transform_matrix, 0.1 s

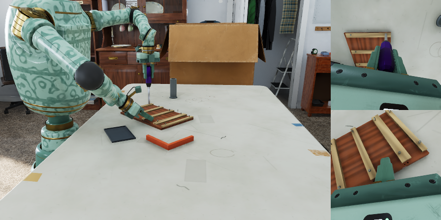R 445 -11 24, 69 41 -60, 51 -86 0, 0. L 393 239 169, -1 0 -100, 81 58 0, 27. Base. Camera 684 -1241 458, -13 94 -30, 99 13 -1
right matrix: 0.517 0.508 0.689 0.445 0.305 -0.862 0.406 -0.011 0.800 0.001 -0.601 0.024; gripper: 0.000
left matrix: -0.584 0.812 -0.006 0.393 0.812 0.584 0.001 0.239 0.004 -0.004 -1.000 0.169; gripper: 0.027
base: 0.000 0.000 0.000

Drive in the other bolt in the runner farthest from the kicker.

right matrix: 0.534 0.506 0.677 0.444 0.312 -0.862 0.399 -0.012 0.786 -0.001 -0.618 0.016
left matrix: -0.583 0.813 -0.005 0.394 0.813 0.583 -0.003 0.239 0.001 -0.006 -1.000 0.165; gripper: 0.000
